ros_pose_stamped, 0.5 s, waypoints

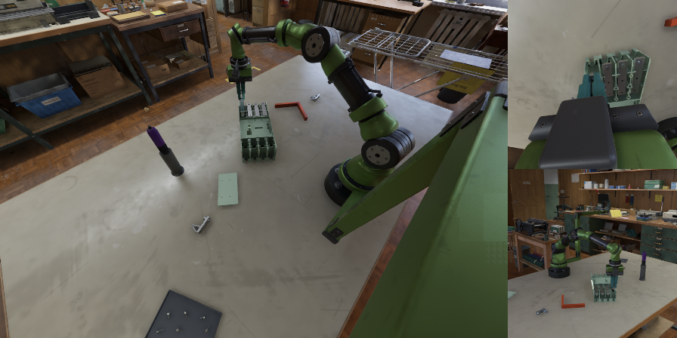R 573 -13 107, -2 2 -100, -64 -77 0, 7. Camera 31 449 536, 41 -41 -81, -71 -71 0
pose: {position: {x: 0.5728, y: -0.0135, z: 0.1072}, orientation: {x: -0.941, y: 0.339, z: 0.014, w: 0.004}}
gripper: {position: 0.0068}

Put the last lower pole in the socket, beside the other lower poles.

pose: {position: {x: 0.5726, y: -0.0128, z: 0.0949}, orientation: {x: -0.940, y: 0.339, z: 0.019, w: 0.009}}
gripper: {position: 0.0001}
